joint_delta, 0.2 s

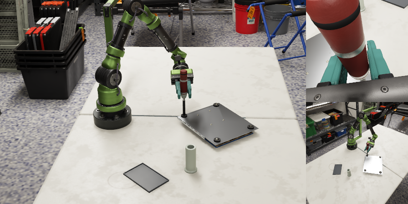R joints -51 25 -22 124 -79 85 -60, 323 -20 145, 16 -88 -44, -98 -18 0, 34. Camera 422 -1718 1019, -12 87 -47, 99 11 -4

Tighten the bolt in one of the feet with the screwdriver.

R500499500499500502496466
